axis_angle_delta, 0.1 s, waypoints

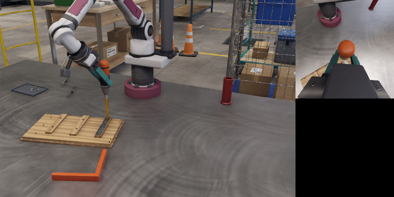R 329 16 932, -57 21 -79, 34 94 1, 34. Camera 1176 582 1318, -82 -39 -41, -42 91 -1

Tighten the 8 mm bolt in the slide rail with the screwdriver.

position: 0.0 0.0 -0.3; rotation: 0.65 -0.76 -0.04 1.0; gripper: 2.4
